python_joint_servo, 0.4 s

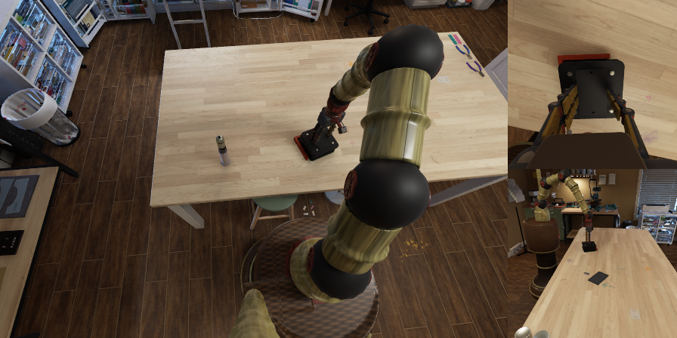R joints 18 28 35 87 0 30 -36, 577 -176 90, 0 0 -100, 31 -95 0, 61. Torso joints 271. Base. Camera 39 184 980, 41 -4 -91, -9 -100 0
arm.servo_j([0.313, 0.486, 0.610, 1.511, -0.001, 0.524, -0.625])
arm.gripper.move(0.061)
torso.move(0.271)
base.move(0.000, 0.000, 0.000)

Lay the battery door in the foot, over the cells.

arm.gripper.move(0.071)
